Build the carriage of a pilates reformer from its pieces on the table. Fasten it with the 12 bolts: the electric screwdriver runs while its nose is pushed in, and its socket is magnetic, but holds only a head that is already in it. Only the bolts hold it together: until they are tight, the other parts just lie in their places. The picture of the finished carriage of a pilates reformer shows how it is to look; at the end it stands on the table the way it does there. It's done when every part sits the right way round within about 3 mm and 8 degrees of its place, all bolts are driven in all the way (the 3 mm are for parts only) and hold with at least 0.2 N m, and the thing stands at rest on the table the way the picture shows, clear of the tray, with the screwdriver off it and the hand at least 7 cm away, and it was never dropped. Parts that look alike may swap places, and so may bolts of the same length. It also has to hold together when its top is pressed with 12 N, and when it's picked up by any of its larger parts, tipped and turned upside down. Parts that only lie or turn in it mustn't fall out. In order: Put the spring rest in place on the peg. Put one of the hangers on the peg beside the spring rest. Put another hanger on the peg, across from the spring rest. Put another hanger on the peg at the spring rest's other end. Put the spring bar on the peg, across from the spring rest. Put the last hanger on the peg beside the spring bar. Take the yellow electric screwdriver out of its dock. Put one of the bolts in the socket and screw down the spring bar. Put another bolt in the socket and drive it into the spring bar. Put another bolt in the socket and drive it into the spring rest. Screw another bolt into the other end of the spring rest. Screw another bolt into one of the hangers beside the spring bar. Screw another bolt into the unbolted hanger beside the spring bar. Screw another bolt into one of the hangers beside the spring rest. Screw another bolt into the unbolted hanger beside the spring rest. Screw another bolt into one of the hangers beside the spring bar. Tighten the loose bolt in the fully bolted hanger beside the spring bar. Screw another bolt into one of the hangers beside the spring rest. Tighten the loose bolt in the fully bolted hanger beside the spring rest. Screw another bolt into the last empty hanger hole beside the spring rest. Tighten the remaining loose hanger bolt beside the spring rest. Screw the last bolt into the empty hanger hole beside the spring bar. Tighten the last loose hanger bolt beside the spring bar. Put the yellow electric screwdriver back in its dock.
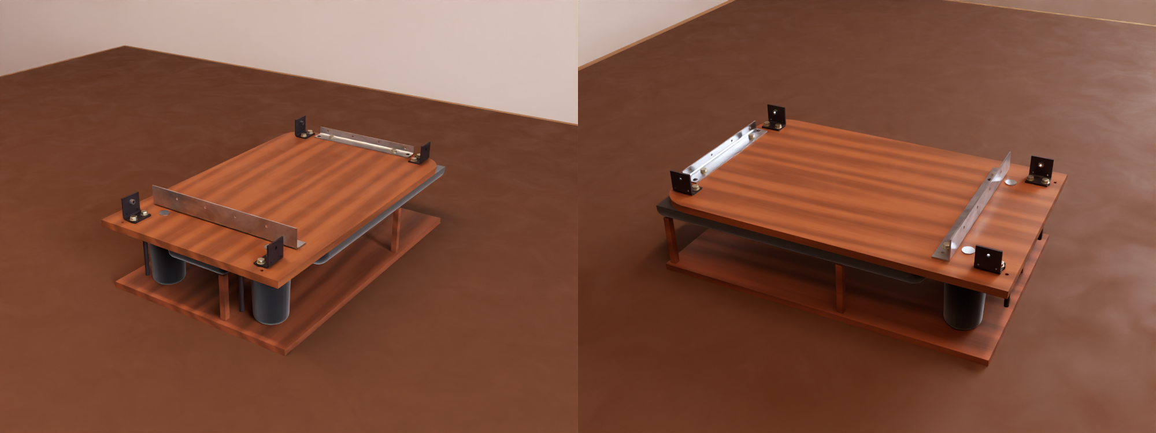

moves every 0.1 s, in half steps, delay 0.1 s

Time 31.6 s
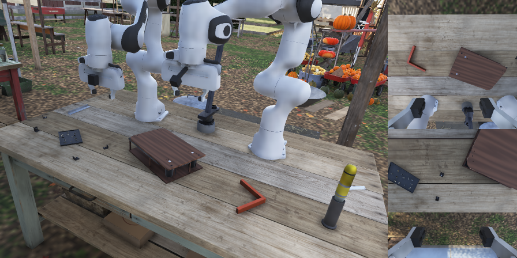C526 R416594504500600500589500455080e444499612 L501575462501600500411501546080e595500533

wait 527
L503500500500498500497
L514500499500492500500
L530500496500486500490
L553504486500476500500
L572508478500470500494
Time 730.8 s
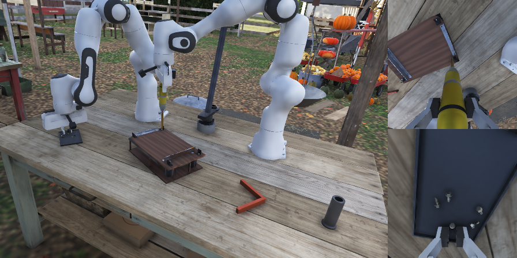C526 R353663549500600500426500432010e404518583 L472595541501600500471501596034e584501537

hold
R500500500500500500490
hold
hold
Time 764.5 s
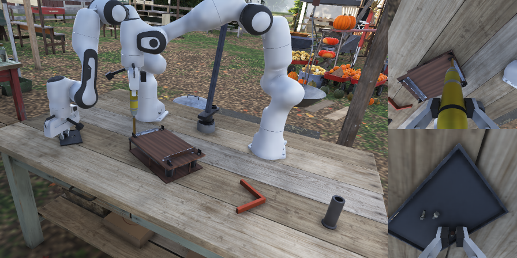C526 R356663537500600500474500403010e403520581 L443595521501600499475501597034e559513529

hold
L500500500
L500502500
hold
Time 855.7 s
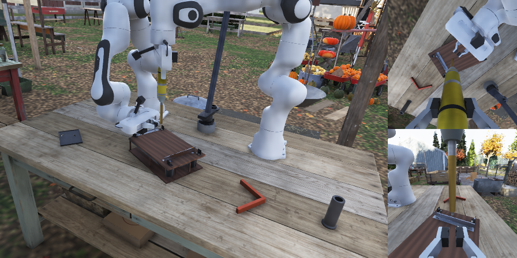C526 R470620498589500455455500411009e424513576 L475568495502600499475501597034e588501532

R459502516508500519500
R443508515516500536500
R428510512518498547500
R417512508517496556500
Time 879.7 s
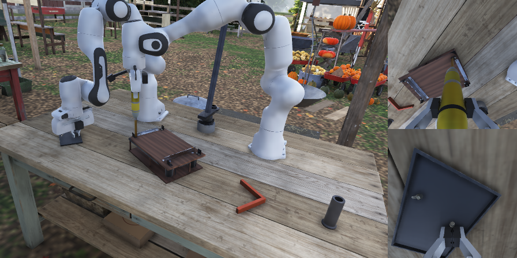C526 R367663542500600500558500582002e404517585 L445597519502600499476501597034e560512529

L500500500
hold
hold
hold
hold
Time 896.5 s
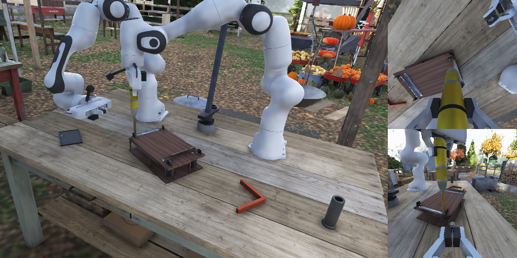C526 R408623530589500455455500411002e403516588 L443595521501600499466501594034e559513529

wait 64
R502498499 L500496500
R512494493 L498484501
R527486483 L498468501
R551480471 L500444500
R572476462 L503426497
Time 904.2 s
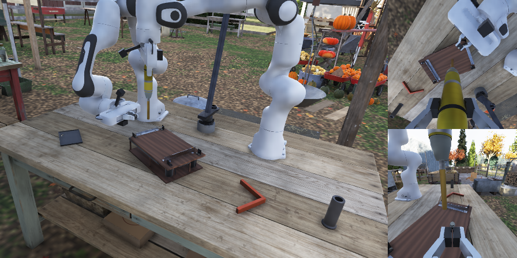C526 R450617508589500455455500411002e421511583 L463569506500600499472501596034e580503531

R570522466 L551494461499504498500
R562522468 L535496470
R551516471 L517498483
R547506472 L506498495500500500500
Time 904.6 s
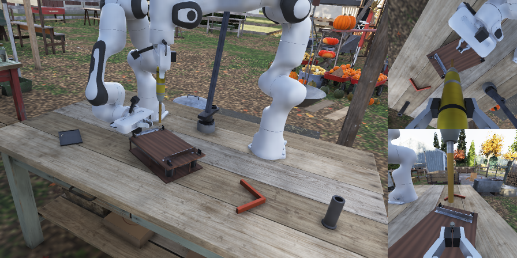C526 R465622501589500455455500411002e423514576 L474568497500600499475501597034e589501532

R538500477
R532500482 L500498500
R517500489
hold
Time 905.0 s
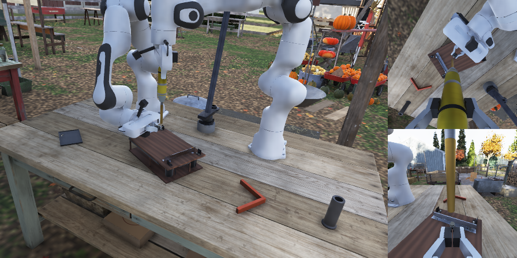C526 R474622496589500455455500411002e425515573 L475568496500600499475501597034e589500532

hold
hold
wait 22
R502498499500500500509
R509490498
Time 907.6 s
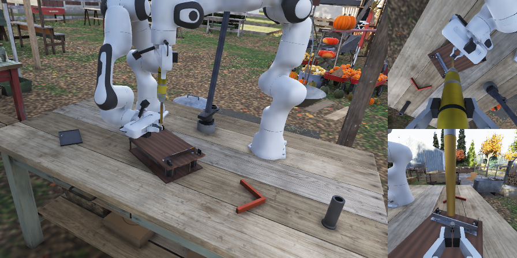C526 R475622495589500454454500411002e425515573 L475568496500600499475501597034e589500532

R512484498
R509486498500500500509
R502488499500500500509
R500490500500500500509
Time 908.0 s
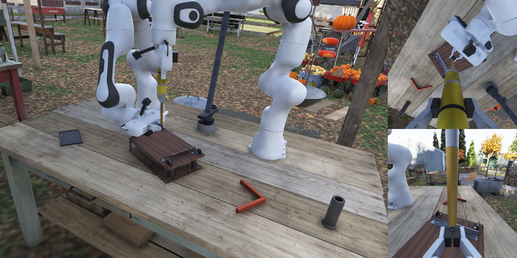C526 R477620495589500454454500411002e427514574 L475568496501600499475501597034e589500532

R500492500500500500509
R497492500
R497492500
hold
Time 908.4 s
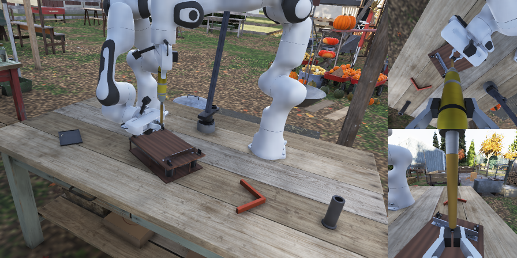C526 R476618495589500454454500411003e428513575 L475567496500600499475501597034e589500532

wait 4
R498498501499500498490
R497502503
R497506503500500500500
hold
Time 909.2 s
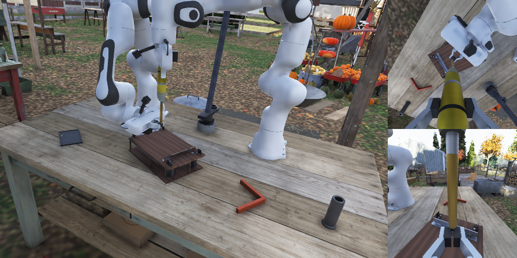C526 R476618495589499454454500411002e427513575 L475567496500600499475501597034e589500532

R500500500
R500496500
R500494500
R500492500
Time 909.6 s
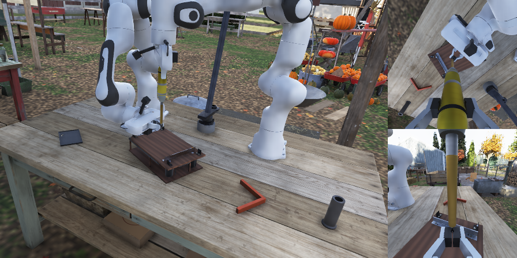C526 R476619495589500454454500411002e428513576 L475567496500600499475501597034e589500532

R500490500
R500488500
R500490500
R500492500
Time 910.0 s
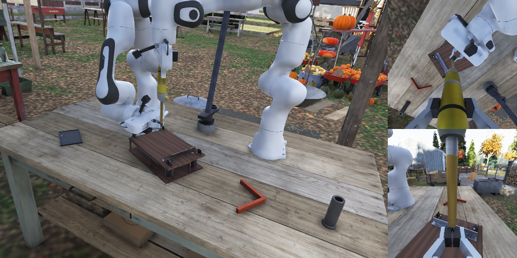C526 R476617495589500454454500411002e428512577 L475567496500600499475501597034e589500532

hold
hold
R500498500
R500502500
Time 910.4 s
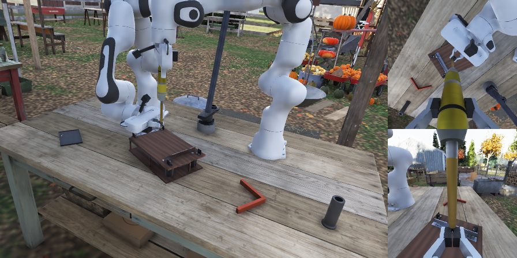C526 R476617495589500454454500411002e428512577 L475567496500600499475501597034e589500532

R500504500
hold
hold
hold
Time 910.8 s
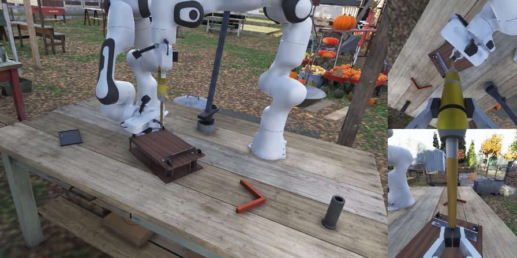C526 R476618495589500454454500411002e428512576 L475567496500600499475501597034e589500532

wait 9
R500500500
R500502500500500500515
R500500500500500500508
hold
hold
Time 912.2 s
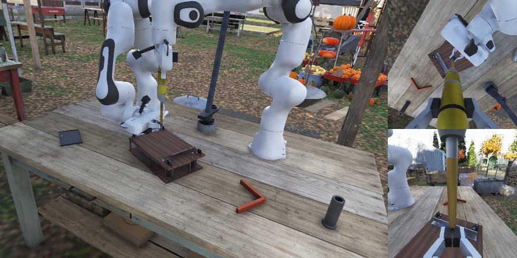C526 R476618495589500454454500411002e428512576 L475567496500600499475501597034e589500532

R497500503
R489500506
R480502511
R473506514 L500500500
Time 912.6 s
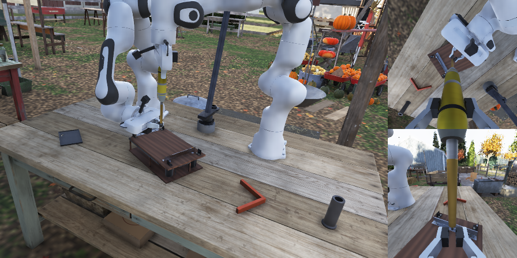C526 R475618496589500454454500411009e428512576 L475567496500600499475501597034e589500532

R471510515
R482508509
hold
hold
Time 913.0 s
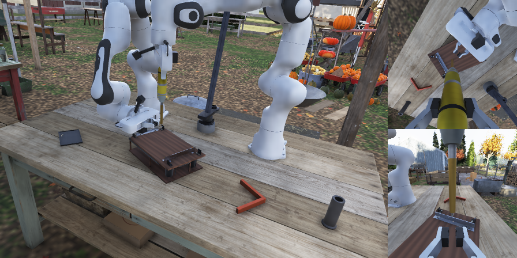C526 R470619498589500454454500411009e426512577 L475568496501600499475501597034e589500532

hold
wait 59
R488498504501500502500
R476500512502500506500
R458502518508500519500
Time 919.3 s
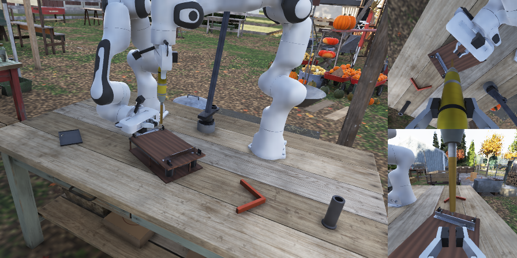C526 R469619499589500454454500411009e425512577 L475568496500600499475501597034e589500532

R448506524516498533500
R434508530520498543500 L499496506
R424512533520498550500 L496496511
R420514534519498552500 L491496520
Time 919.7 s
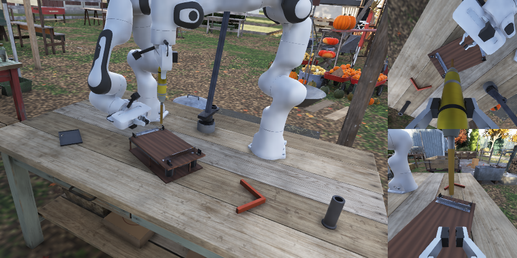C526 R458621504587523456455499411009e430507587 L475568496501600499475501597034e589500532

R417514534516496551500 L486498527
R415516535513492551500 L479498535
R411514533512490550500 L473498537
R407516534509490546500 L466496543
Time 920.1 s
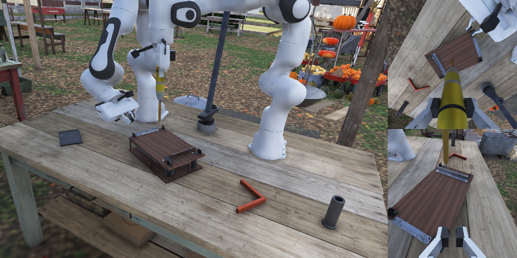C526 R441623511573557463459493409009e435502598 L472568502501600499475501597034e588501533

R407516534508488545500 L459496548
R408518536508484545500 L459500551
R408518536507480543500 L463506550
R408520536506476542500 L470508555
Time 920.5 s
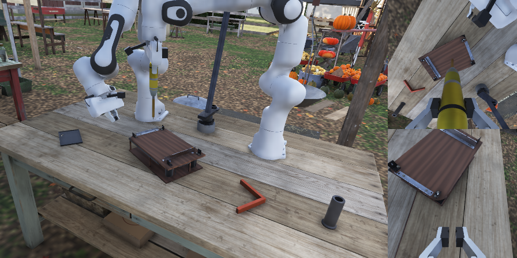C526 R422627518554579473471487405009e436501602 L464567511501600499475501597034e582502532

R410522535504474540500 L477506560
R410522535503472536500 L489506563
R412520535504468533500 L500510564
R412520535504466533500 L513514561
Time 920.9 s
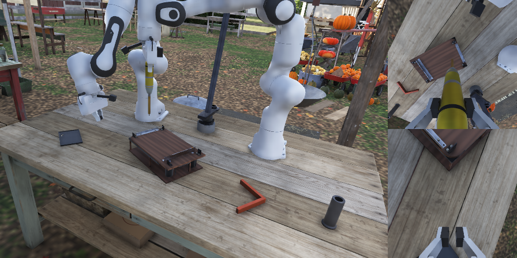C526 R402631525534592483494484401009e434501602 L459569524501600499475501597034e578503533

R411522536504464530500 L522516556
R411526536503460526500 L530518550
R411528533503456523500 L533522550
R414528531502454522500 L532530543
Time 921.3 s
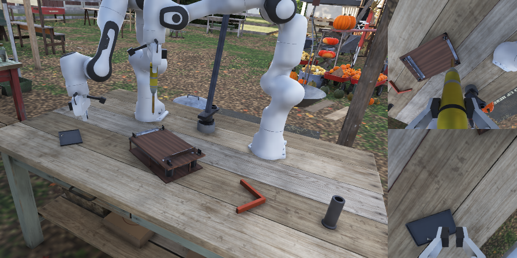C526 R383635533518598492524488404009e428503599 L463573536500600499475501597034e582502536

R416528529502452519500 L530540535
R419530530503448516500 L520546522
R423532529501444514500 L512548511
R429536527502442512500 L504546502
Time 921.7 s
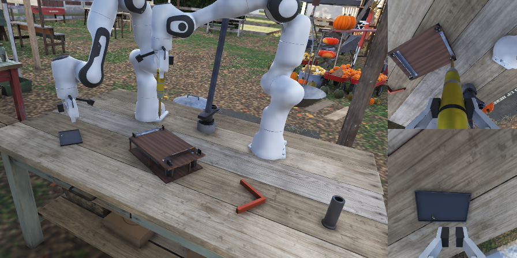C526 R366641539507600498558494419009e420506595 L469581544500600499475501597034e586501538

R436540523502440509500 L500538500
R453548518502442506500e446528487 L498528501
R472552513501448504500 L500518500
R489550506500466503500 L500510500
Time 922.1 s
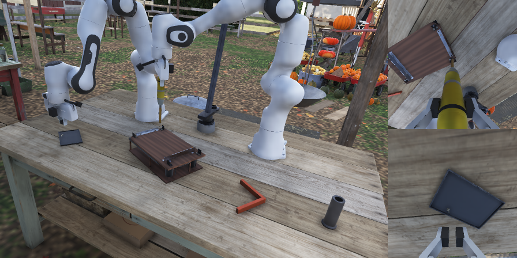C526 R352649544501600500587500451009e409511591 L469590544500600499475501597034e583502538

R497544503
R498528501 L500498500
R500512500
hold
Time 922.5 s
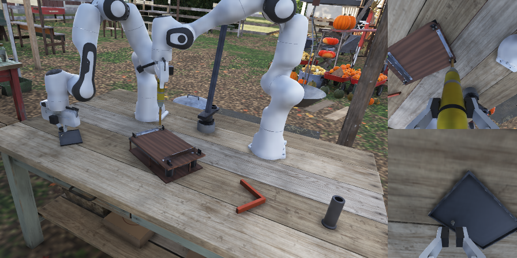C526 R351658545500600501593500464009e402516588 L469592544500600499476501597034e583502537

R501500502
hold
R500500500
hold
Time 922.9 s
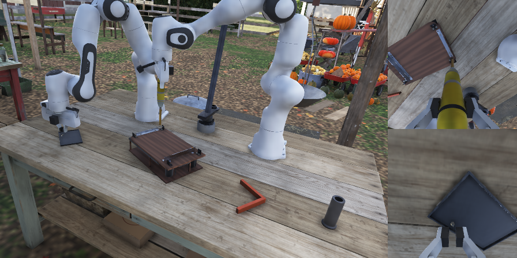C526 R351658545499600500593501464009e402516588 L470592544500600499475501597034e583502537

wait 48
R500504500 L500500500
R502512499 L503504500
R504516499500498500500 L504508499
R502514499 L504510499
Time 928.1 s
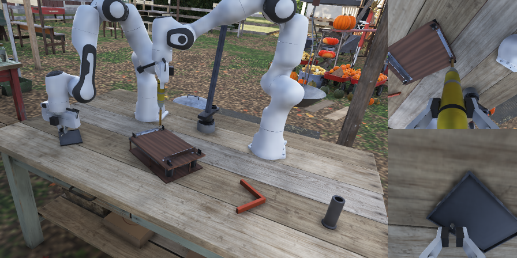C526 R351660544499600500593501464009e402517587 L470593544500600499475501597034e583502537

R500512500 L503508500
R500508500 L501506502
R500506500 L498502501
R502502499
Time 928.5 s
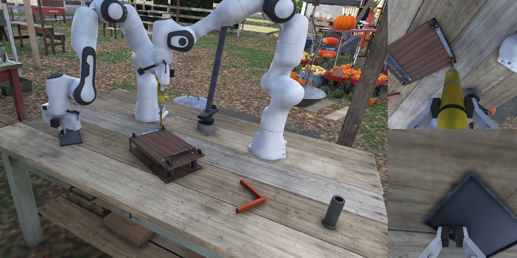C526 R351662544499600500594501465009e400519586 L470594544500600499475501597034e583502537

L500500500
R504500499
L500500500
R504500499
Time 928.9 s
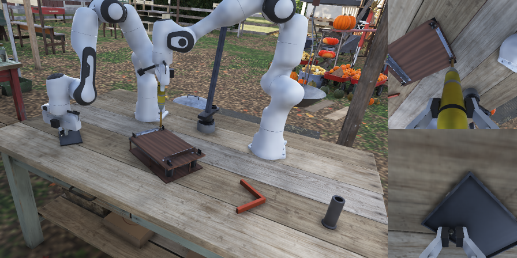C526 R352662544499600500594501465009e400519586 L470595544500600499476501597034e582502537

R502500499 L500500500
R502502499
R500504500 L501500502
R500504500 L500500500
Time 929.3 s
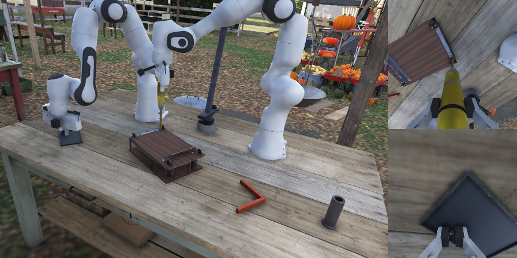C526 R352663544499600500594501465009e400519586 L470595544500600499476501597034e582502537

hold
R500502500 L499502498
hold
hold
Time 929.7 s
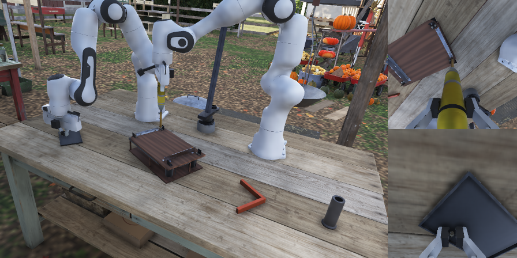C526 R352663544499600500594501465009e400519585 L470595544500600499476501597034e582502537

hold
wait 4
L501498502
L501492502
hold
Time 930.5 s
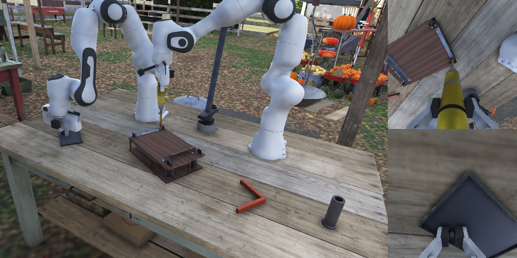C526 R352663544499600500594501465009e400519585 L470595544500600499475501597034e582502537

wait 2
L500498500
L500500500
hold
L500500500
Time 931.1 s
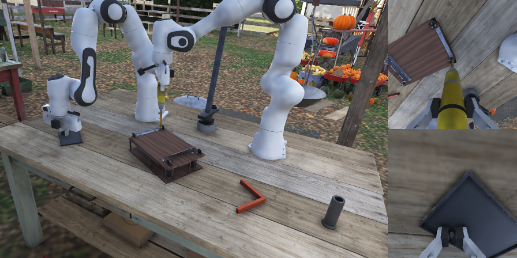C526 R352663544499600500594501465009e400519585 L470595544500600499476501597034e583502537

hold
L500500500
L498500501
hold
L497498500
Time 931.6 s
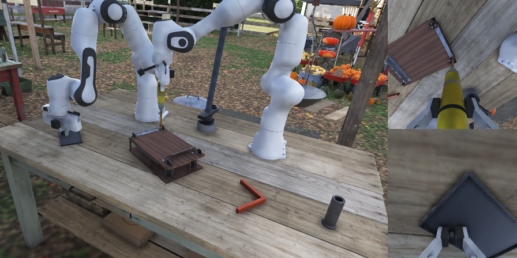C526 R352663544499600500594501465009e400519585 L470595544500600499475501597034e582502537

hold
L499500498
hold
hold
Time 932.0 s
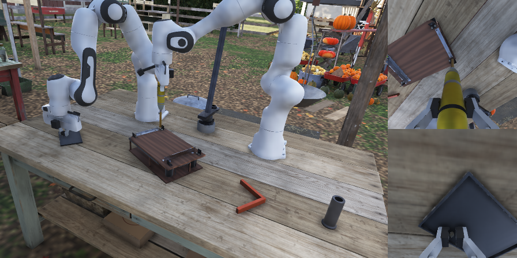C526 R352663544499600500594501465009e400519585 L470595544500600499476501597034e582502537

hold
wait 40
L500500500
hold
L501502502
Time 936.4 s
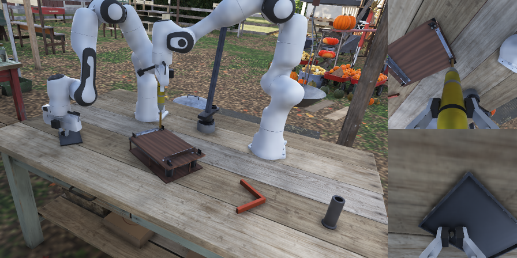C526 R352663544499600500594501465009e400519585 L470596544500600499476501597034e582502537

hold
hold
L502498499
L502500499
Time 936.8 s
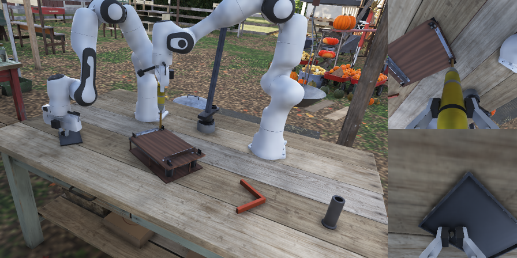C526 R352663544499600500594501465009e400519585 L470596544500600499475501597034e582502537

hold
hold
hold
L500500500
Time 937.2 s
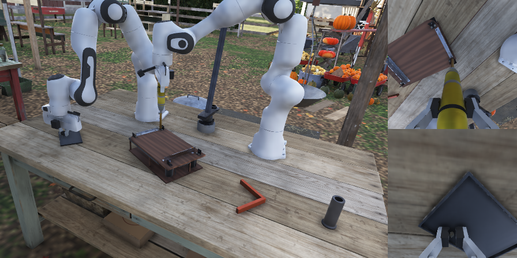C526 R352663544499600500594501465009e400519585 L470596544500600499476501597034e582502537

hold
hold
L500498500
hold
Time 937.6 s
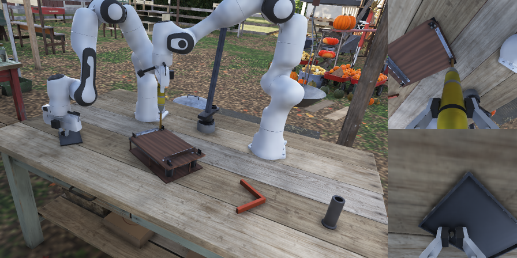C526 R352663544499600500594501465009e400519585 L470597544500600499476501597034e582502537

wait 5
R500500500500500500491
hold
L500500500
L500504500
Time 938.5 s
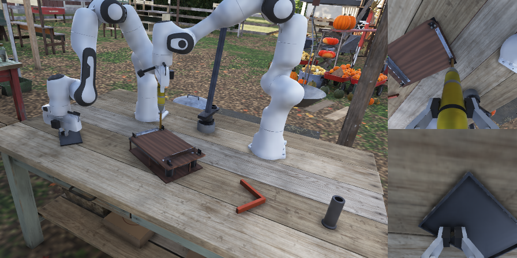C526 R352663544499600500594501465006e400519585 L470597544500600499476501597034e582502537

L500508500
L500510500
L500510497
R503492500 L500510497
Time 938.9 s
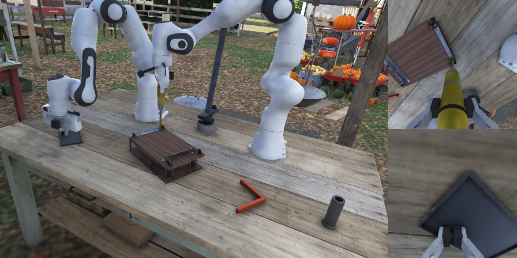C526 R352663544499600500594501465006e400519585 L470597544500600499476501597034e581502537

R505482503
R513484507 L500510500
R520496512
R519506511 L502510499
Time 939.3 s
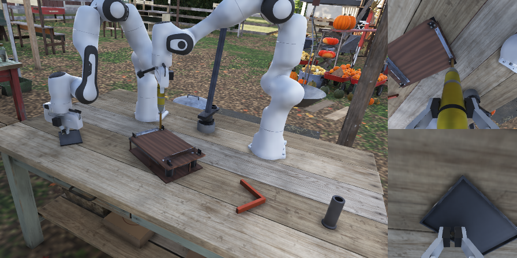C526 R354661545499600500594501465006e402517587 L470597544501600499476501597034e581502537

R509510505 L503510500
R506512501
R502512499500500500514 L500510500
R500506500500500500505
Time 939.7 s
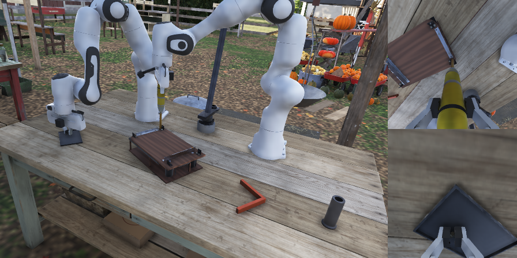C526 R356663546499600500594501465006e402518586 L470598544500600499475501597034e581502537

hold
hold
hold
hold
